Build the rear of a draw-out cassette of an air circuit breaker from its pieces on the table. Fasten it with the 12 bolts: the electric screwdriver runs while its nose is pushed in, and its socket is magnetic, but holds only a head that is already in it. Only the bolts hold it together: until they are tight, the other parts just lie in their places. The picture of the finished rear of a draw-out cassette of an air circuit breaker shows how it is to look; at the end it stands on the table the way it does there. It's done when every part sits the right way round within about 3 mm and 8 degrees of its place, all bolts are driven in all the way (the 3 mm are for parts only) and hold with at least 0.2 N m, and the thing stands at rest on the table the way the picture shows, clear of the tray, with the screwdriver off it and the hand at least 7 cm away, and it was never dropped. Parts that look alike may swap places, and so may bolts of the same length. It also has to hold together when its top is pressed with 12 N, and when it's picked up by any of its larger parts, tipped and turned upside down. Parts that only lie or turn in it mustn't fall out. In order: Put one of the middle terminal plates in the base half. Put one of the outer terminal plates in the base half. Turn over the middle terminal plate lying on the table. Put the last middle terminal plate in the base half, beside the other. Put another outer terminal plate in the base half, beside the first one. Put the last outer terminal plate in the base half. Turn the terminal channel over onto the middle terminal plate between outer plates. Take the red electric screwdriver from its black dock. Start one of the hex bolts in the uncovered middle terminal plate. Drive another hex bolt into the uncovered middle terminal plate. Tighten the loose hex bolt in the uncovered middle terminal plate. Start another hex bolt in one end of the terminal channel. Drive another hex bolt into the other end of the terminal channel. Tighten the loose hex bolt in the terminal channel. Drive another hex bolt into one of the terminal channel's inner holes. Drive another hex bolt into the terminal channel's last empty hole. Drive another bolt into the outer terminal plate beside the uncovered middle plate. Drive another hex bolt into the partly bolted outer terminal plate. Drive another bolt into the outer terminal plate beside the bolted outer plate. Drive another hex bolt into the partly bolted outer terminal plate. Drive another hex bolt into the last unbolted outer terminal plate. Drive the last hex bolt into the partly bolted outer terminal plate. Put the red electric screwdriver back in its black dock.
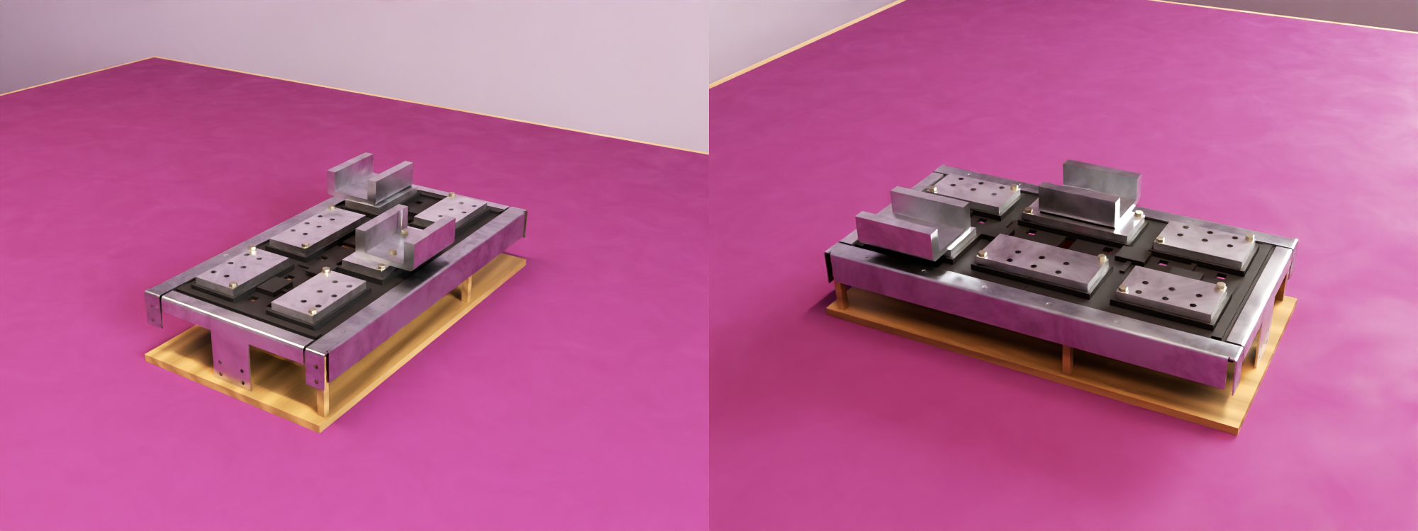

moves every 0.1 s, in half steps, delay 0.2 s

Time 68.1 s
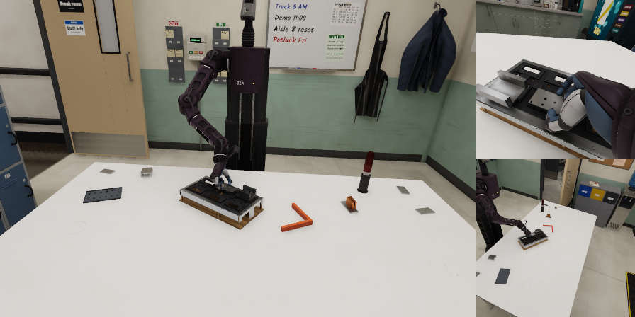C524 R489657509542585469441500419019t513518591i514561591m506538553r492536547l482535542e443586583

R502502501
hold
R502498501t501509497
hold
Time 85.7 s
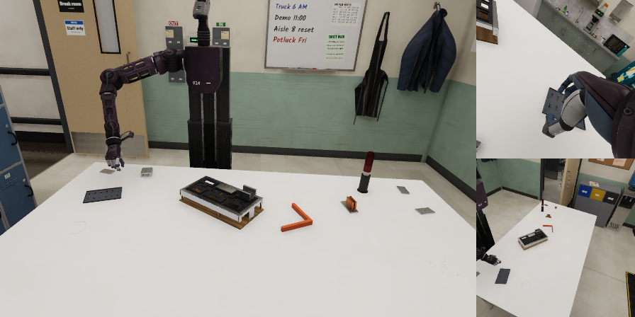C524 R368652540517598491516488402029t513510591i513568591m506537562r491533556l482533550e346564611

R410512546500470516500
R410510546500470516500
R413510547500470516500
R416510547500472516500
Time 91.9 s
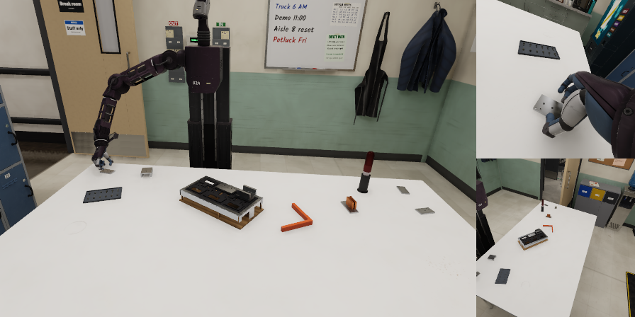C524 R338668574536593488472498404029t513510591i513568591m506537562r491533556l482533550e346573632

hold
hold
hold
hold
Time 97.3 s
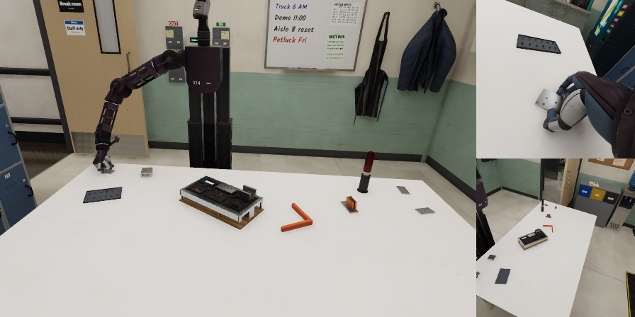C524 R338673574536593488471499404019t514517591i514561591m506537555r492533550l482533545e349578630

R502502500
Rr499501499l500501499
Rt501516494
hold
Rr500501499
R502498500
R502494500
R502488500i503485494r500501500
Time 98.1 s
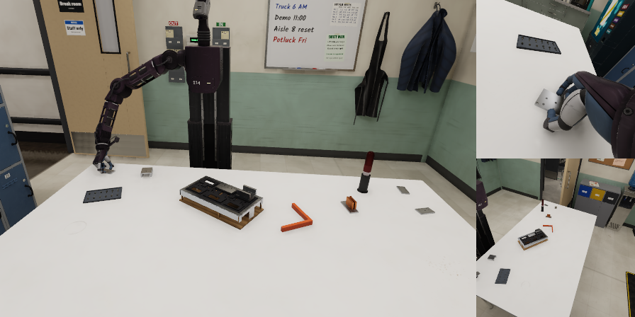C524 R338673574536593488471499404019t514517591i514561591m506538553r491535547l482535542e349578630

R502482500
R502480500
R502480500
R504484501
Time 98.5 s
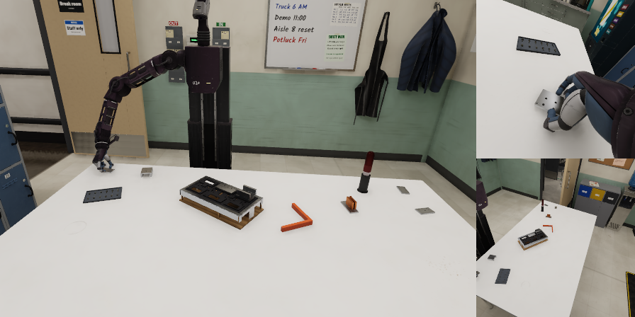C524 R338670574536593488471499404019t513518591i515561592m506538553r492536547l482535542e348576631

R504488501
hold
hold
hold
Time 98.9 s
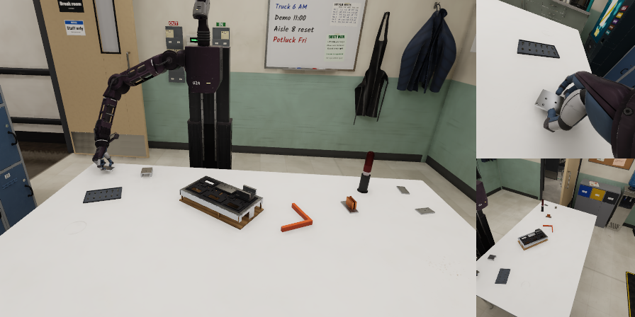C524 R338668574536593488471499404019t513518591i515561592m506538553r492536547l482535542e346573632

hold
Ri502485493
R502498500
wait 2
Rt502516495
hold
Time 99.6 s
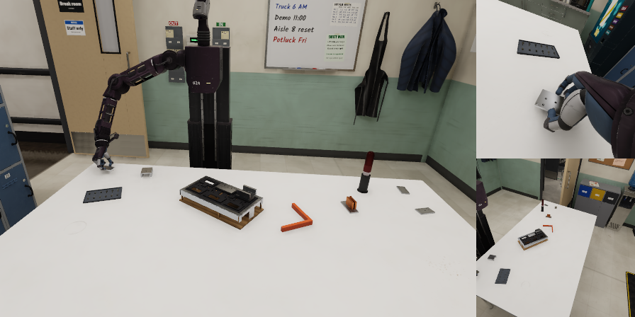C524 R338668574536593488471499404019t513518591i515561592m506538553r492536547l482535542e346573632

hold
hold
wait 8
Rt503516494
hold
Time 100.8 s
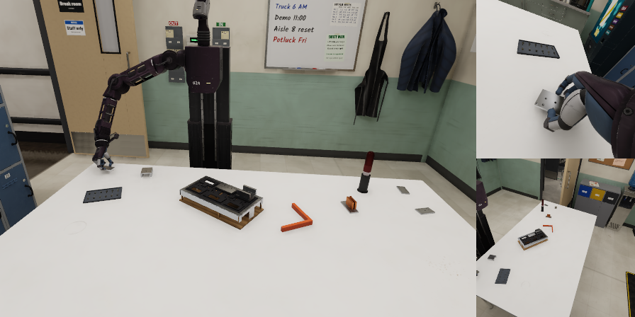C524 R338668574536593488471499404019t513518591i515561592m506538553r492536547l482535542e346573632

hold
hold
R504498499
R507496496
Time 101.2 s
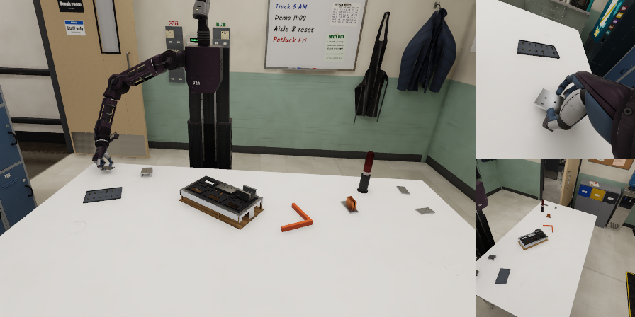C524 R338668574536593488471499404019t515518591i515561592m506538553r492536547l482535542e346573632

R514492490501500498500
R524488482503500495500
R535484473504500491500
R543484465506500490500
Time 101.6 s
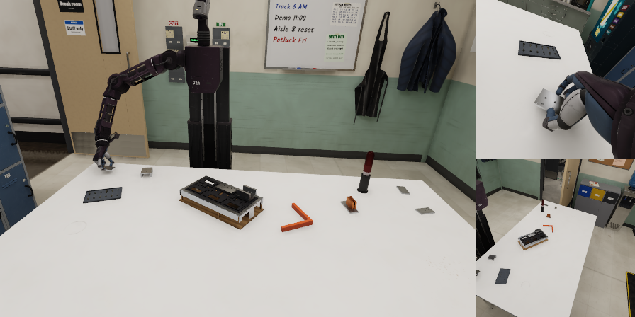C524 R340667572537592489471500404019t515518591i515561592m506538553r492536547l482535542e346572632

R551482457505500488500
R560476451507502486500
R565470445508502484500
R572468440508502482500
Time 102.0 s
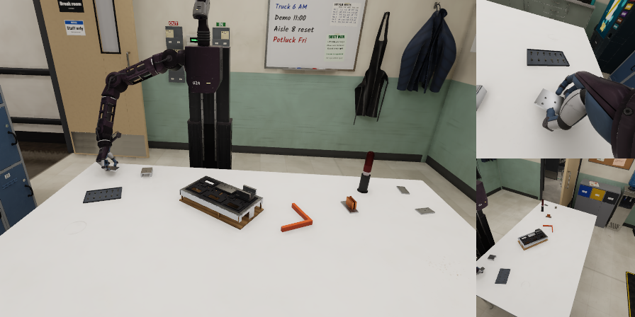C524 R349664565544590492471506405019t515518591i515561592m506538553r492536547l482535542e345570628

R576472439508502482500
R577472436508502484500
R575472437508502484500t501515494
R573472442509502486500
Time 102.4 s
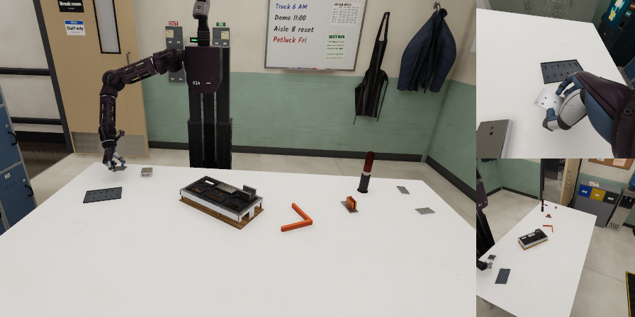C524 R364658553555584497471516406019t515518591i515561592m506538553r492536547l482535542e345567619

R576472447509502486500
R578472447507502486500
R582474446507502486500
R584476447507504488500
